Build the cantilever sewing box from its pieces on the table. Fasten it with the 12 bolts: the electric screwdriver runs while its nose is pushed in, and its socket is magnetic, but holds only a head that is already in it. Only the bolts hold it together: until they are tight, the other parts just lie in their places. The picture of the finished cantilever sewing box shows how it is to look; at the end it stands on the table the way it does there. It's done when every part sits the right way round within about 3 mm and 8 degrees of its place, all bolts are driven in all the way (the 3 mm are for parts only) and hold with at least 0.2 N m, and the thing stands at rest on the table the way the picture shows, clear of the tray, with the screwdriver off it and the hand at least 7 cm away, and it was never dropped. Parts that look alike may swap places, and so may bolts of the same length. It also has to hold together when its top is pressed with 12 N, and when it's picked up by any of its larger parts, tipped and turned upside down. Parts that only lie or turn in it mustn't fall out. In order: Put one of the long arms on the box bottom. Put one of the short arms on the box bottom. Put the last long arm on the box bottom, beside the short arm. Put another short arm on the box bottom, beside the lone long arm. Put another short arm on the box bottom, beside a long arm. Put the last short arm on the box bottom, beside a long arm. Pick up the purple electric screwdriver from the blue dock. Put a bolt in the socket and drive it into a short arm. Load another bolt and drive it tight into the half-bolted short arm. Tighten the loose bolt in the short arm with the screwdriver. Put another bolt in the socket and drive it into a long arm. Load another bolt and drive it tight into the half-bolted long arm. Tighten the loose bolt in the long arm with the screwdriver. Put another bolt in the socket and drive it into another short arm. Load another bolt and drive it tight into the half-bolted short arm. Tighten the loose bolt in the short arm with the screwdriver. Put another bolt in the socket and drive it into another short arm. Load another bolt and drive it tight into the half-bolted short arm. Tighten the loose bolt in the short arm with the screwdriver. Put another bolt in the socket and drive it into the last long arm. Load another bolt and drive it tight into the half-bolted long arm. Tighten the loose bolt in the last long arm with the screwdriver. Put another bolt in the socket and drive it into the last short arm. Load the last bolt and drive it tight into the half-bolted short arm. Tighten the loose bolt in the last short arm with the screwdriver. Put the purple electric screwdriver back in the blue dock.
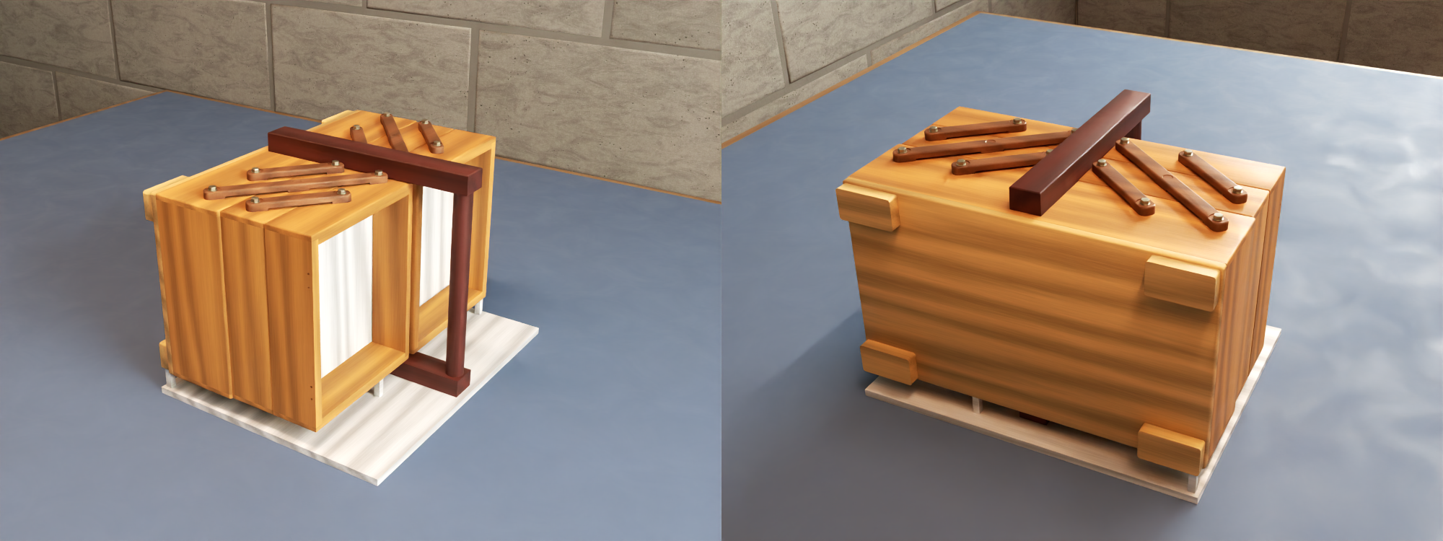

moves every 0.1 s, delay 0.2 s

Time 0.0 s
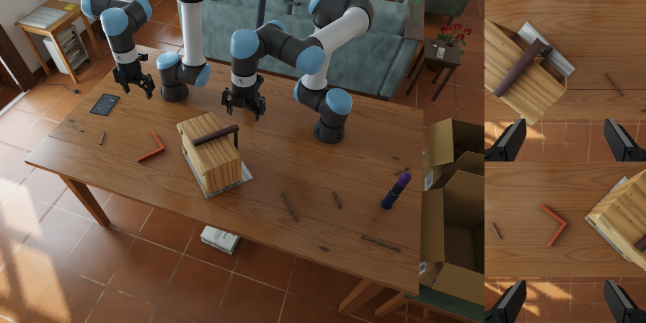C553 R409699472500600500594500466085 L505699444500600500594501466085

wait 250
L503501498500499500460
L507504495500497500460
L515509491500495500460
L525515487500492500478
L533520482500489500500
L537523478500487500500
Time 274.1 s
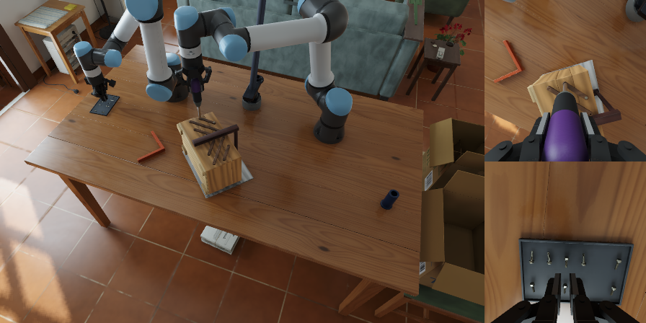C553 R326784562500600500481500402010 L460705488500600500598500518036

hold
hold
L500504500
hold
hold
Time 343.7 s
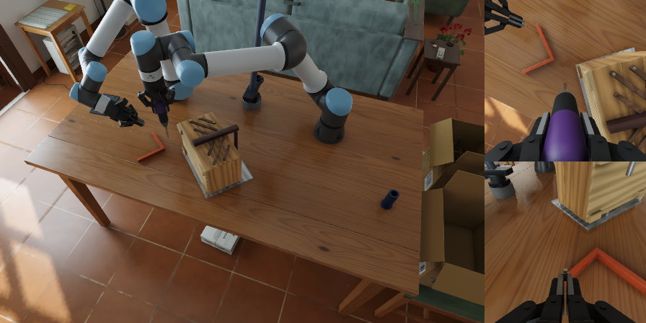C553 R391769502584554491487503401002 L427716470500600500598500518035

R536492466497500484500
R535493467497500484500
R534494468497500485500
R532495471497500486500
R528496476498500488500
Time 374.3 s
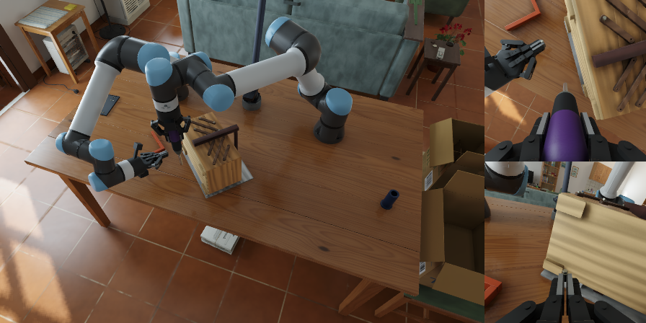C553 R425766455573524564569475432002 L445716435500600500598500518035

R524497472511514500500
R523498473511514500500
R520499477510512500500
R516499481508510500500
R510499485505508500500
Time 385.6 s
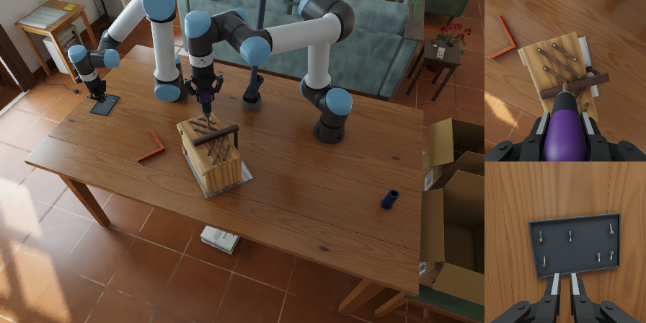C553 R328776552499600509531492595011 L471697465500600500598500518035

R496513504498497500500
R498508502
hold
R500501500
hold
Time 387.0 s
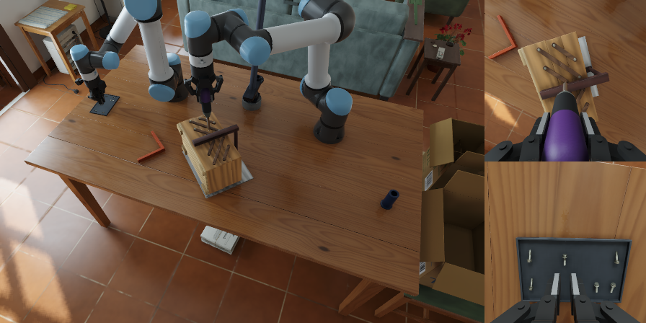C553 R324784557500600501522499598011 L471697465500600500598500518035

hold
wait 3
L500500501
L500502501
L500503501
L500504500
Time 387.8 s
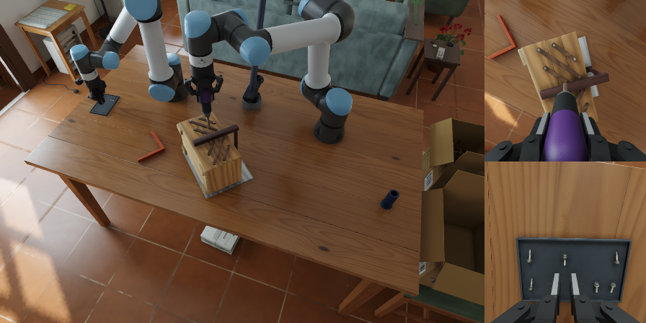C553 R324784557500600501522499598011 L471697465500600500598500518035

L499504500
L499504500
L500504500
L501504500
L500503500
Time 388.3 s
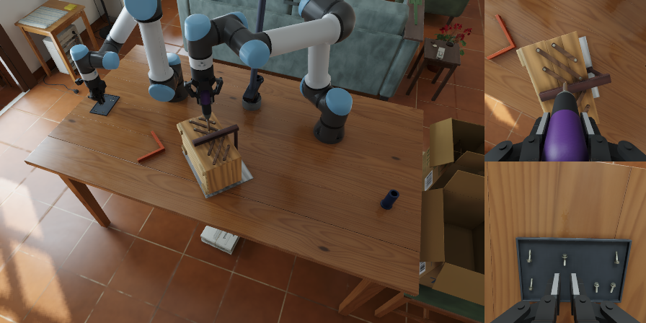C553 R324784557500600501522499598011 L471700466500600500598500518035

L500503500
L500502500
L500502500
L500503500
L500503500
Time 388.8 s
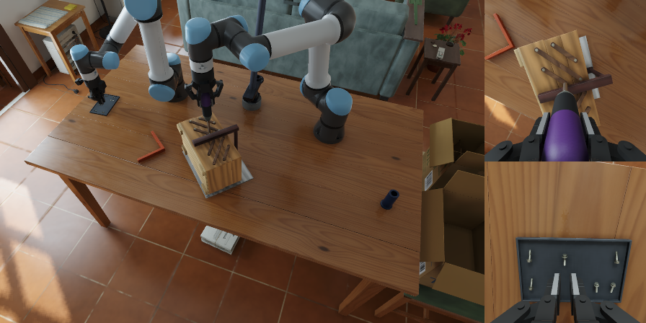C553 R324784557500600501522499598011 L471702466500600500598500518035

L500503500
L500499500
hold
hold
hold
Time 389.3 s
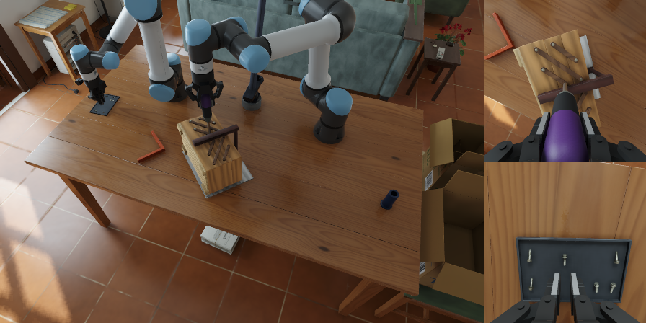C553 R324784557500600501522499598011 L471703466500600500598500518035

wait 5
L500501500
L500503500
L500505500
L500505500
hold
hold
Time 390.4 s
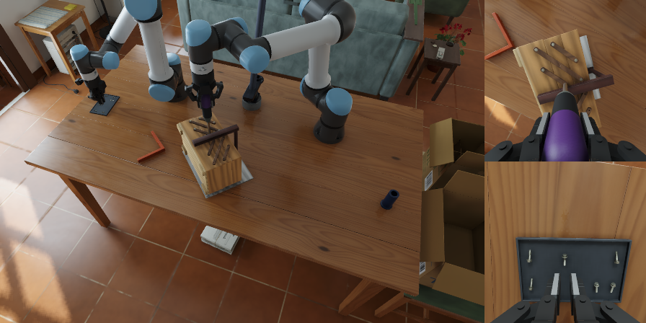C553 R324784557500600501522499598011 L471704466500600500598500518035

hold
hold
hold
hold
hold
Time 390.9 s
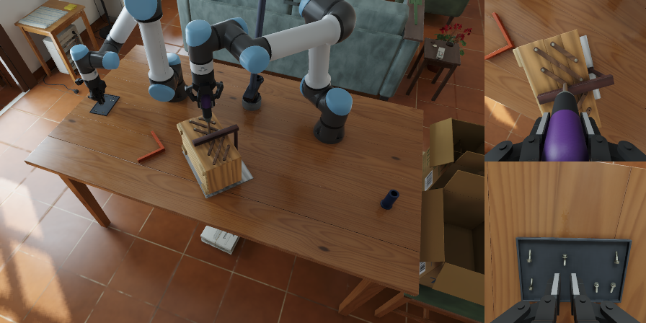C553 R324784557500600501522499598011 L471704466500600500598500518035

hold
hold
hold
hold
hold
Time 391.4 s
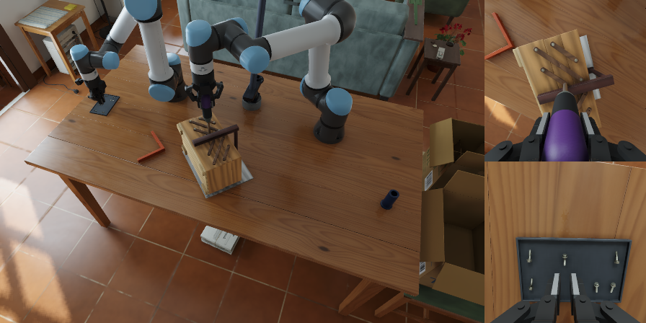C553 R324784557500600501522499598011 L471704466500600500598500518035

hold
hold
hold
hold
hold
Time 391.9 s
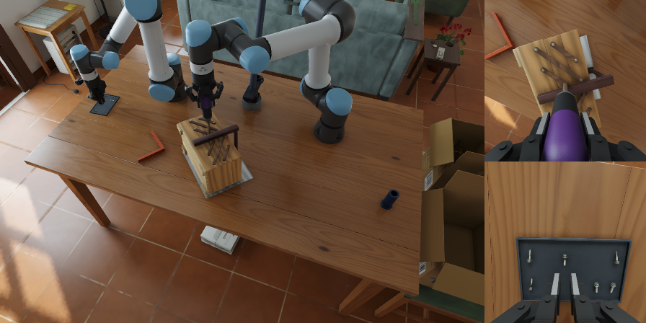C553 R324784557500600501522499598011 L471704466500600500598500518035

L500503500
L500504500
hold
hold
L500504500
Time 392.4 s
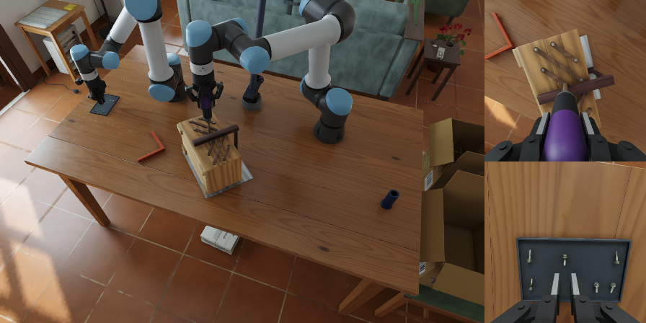C553 R324784557500600501522499598011 L471705466500600500598500518035

hold
hold
L500504500
hold
hold
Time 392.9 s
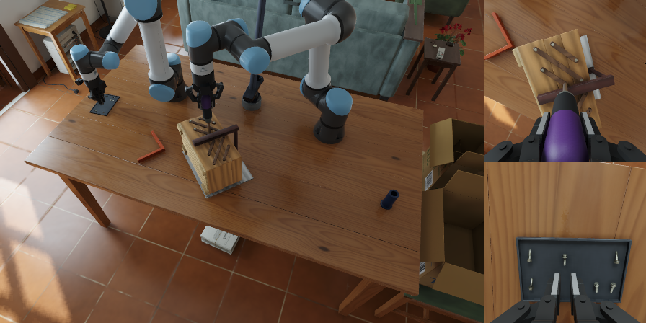C553 R324784557500600501522499598011 L471705466500600500598500518035

L500504500
hold
L500504500
hold
L500505500
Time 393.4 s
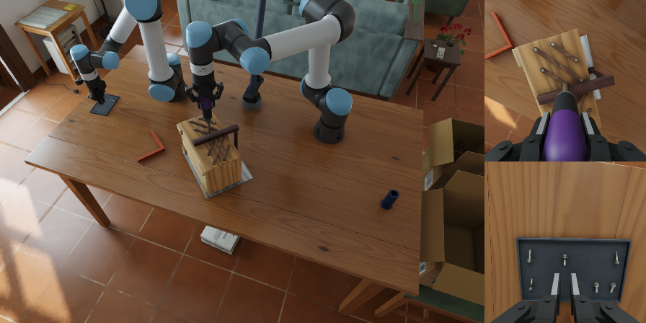C553 R324784557500600501522499598011 L471705466500600500598500518035

hold
hold
hold
hold
hold
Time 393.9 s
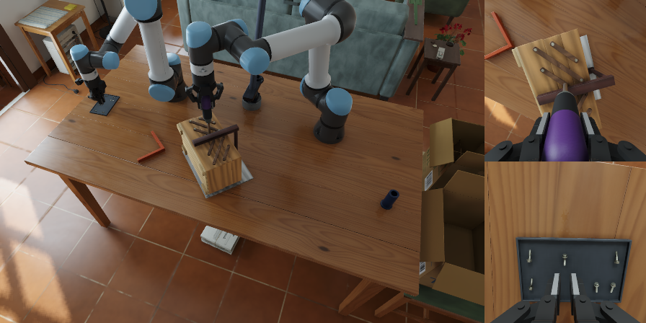C553 R324784557500600501522499598011 L471705466500600500598500518035

hold
L500505500
hold
L500504500
hold
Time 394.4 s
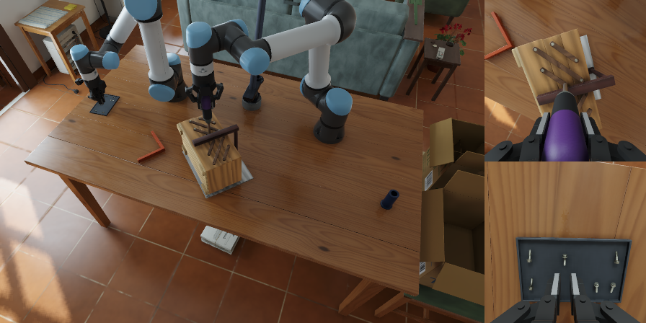C553 R324784557500600501522499598011 L471706466500600500598500518035

hold
L500505500
hold
hold
hold
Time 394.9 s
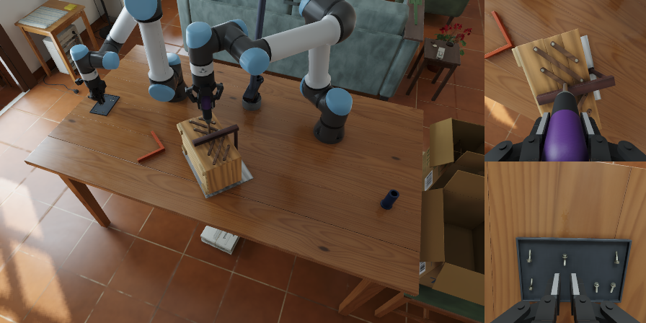C553 R324784557500600501522499598011 L471706466500600500598500519035

hold
hold
hold
hold
hold
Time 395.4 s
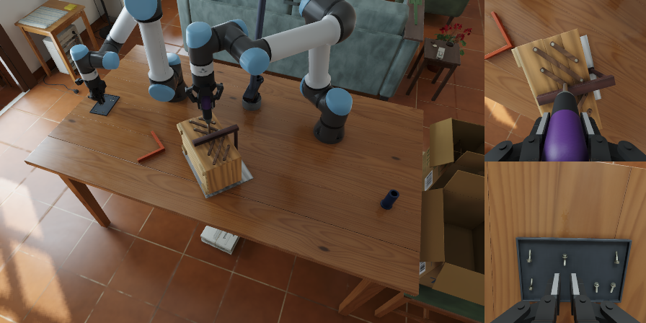C553 R324784557500600501522499598011 L471706466500600500598500518035

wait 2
L500503500
L500502500
L500498501
L499492500
L494488503
L486484507
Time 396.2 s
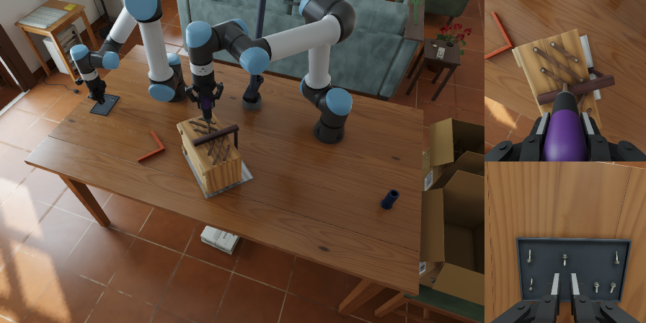C553 R324784557500600501522499598011 L471705466500600500598500518035

L479487510
L475491512
L476496512
L480502510
L485504507
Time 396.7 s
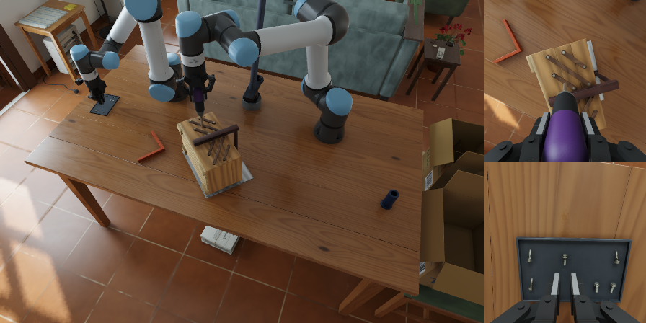C553 R324784557499600501522499598011 L463699470500600500598500518035

L491503504
L496501501
L499500500
hold
hold
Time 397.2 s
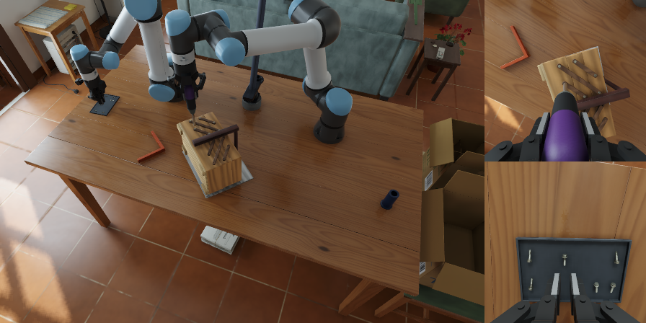C553 R324784557500600501522499598011 L456701473500600500598500518035

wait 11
L500501499
L500503497
L501505496
L501507498
L500508500
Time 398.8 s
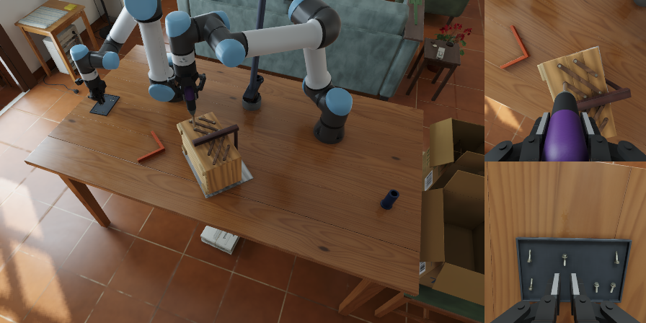C553 R324784557500600501522499598011 L456702473500600500598500518035

L500508500
L500507500
L500505500
hold
L500504500
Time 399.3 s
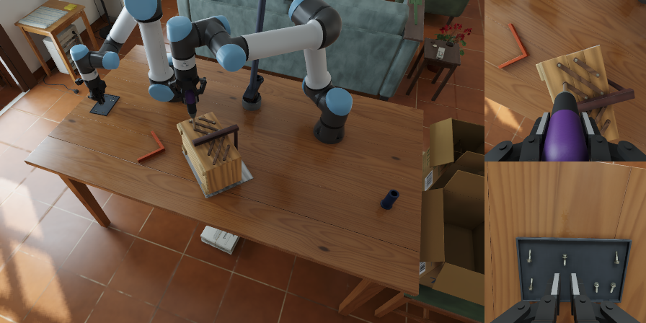C553 R324784557500600501522499598011 L456705472500600500598500518035

hold
L500504500
L500505500
hold
hold
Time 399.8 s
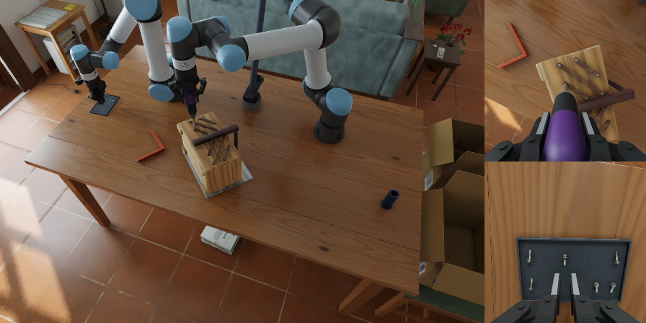C553 R324784557500600501522499598011 L456705472500600500598500518035

hold
hold
hold
R499501500
R498502500 L500504500
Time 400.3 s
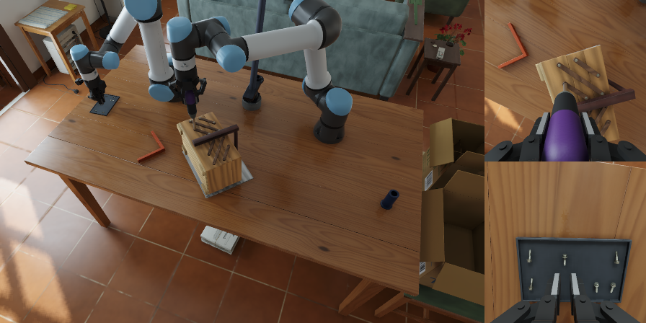C553 R324784557500600501522499598011 L456705472500600500598500518035

R497502501
R496503501499501500500
R496503501 L500504500
R496503501500501499500
R497504500
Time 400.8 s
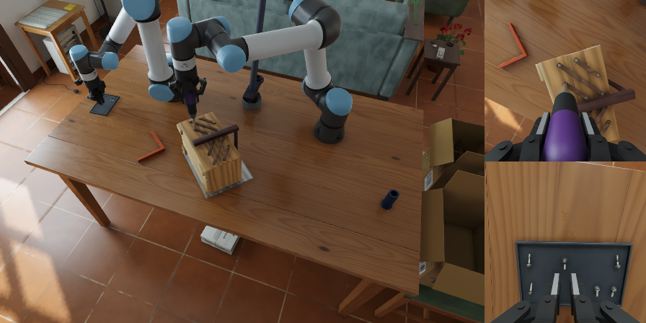C553 R322785557500600500522500597011 L456706472500600500598500518035

R498504500 L500504500
R499504500
R500505500 L500505500
R500506500
R500505500
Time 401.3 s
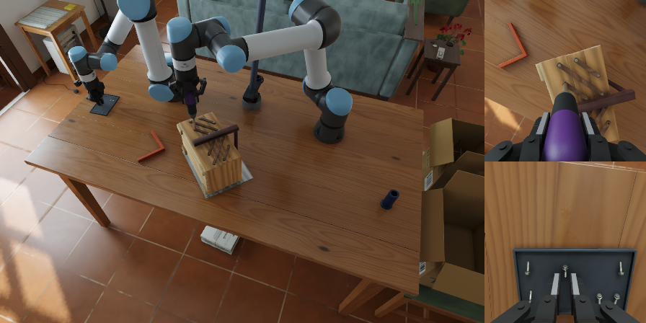C553 R321787558501600500523499597011 L456706472500600500598500518035

R500504500
R500504500500500501489
R500500500500500500500
hold
hold
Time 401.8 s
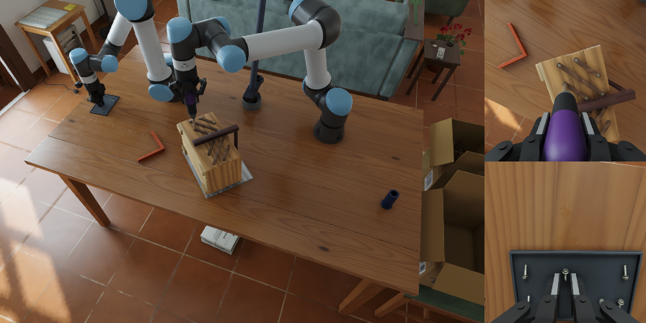C553 R321789558500600500523500597009 L456706472500600500598500518035

hold
hold
hold
hold
hold
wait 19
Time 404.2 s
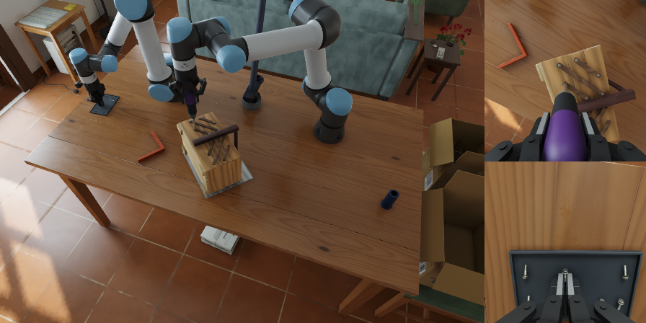C553 R321789558501600500523499597002 L456706472500600500598500518035

hold
hold
hold
hold
hold
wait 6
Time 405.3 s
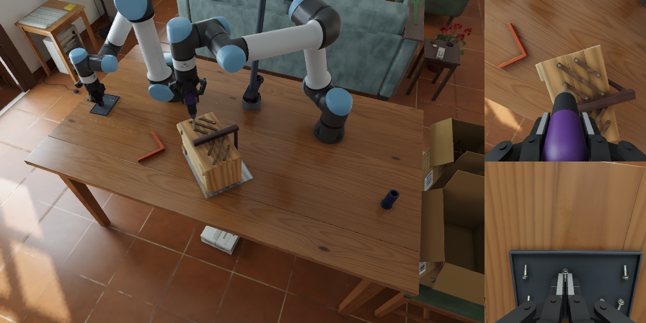C553 R321789558501600500523499597002 L456706472500600500598500518035

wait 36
R500499500 L500503500
R501497499 L500501500
R504493496502502500500 L500497500
R510489490504504500500 L500492500
R516487483507507501500 L499486496
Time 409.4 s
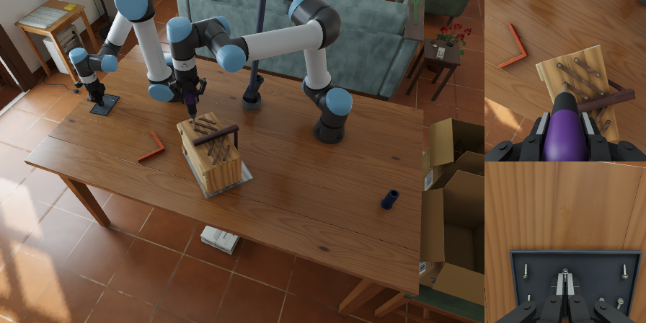C553 R321789557501600500523499597002 L456705472500600500598500518035

R522488478510510501500 L496478486
R526489475511512501500 L493476475
R528491474512513501500 L490478465
R528493474512513500500 L487479459
R527494474512513500500 L486483454
